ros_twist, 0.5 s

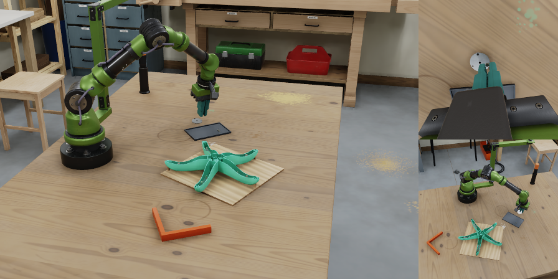R 295 379 42, -18 18 -97, 71 71 0, 6. Camera 788 -1380 809, -23 87 -44, 97 25 -1

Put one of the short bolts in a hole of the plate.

twist: {linear: {x: 0.008, y: -0.007, z: -0.025}, angular: {x: 0.00, y: 0.00, z: 0.00}}
gripper: {position: 0.000}
